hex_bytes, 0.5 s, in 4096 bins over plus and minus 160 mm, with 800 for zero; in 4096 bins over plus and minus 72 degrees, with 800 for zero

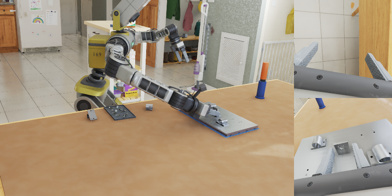R 303 485 1220, 79 39 47, 51 0 -86, 41. L 252 428 1948, 45 89 -4, 28 -19 -94, 110. Base. Camera 1285, 2 34 94, 100 -4 0

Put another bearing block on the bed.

96580E599800800800A1380080080080080080000A800800800
